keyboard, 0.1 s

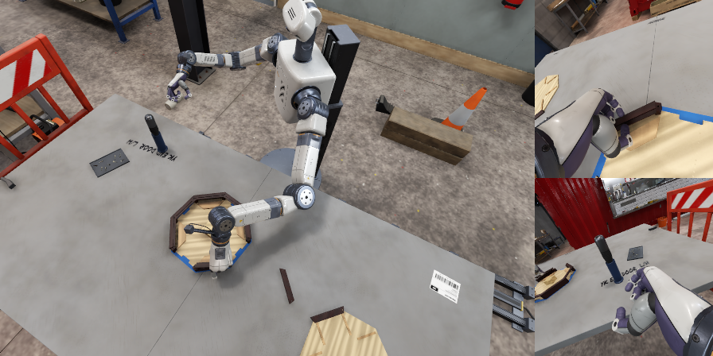R -367 919 1015, 38 58 -72, -87 -4 -49, 20, tips 17 22 106, 17 71 107, 7 43 74, -10 40 66, -21 39 59. L -144 1014 267, -17 98 7, -12 -9 99, 7, tips 17 -32 106, 18 -62 108, 7 -45 63, -10 -43 56, -22 -42 51. Base. Camera 1048, 4 84 54, 100 -5 0

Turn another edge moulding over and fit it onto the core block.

L> f1 w1 x7
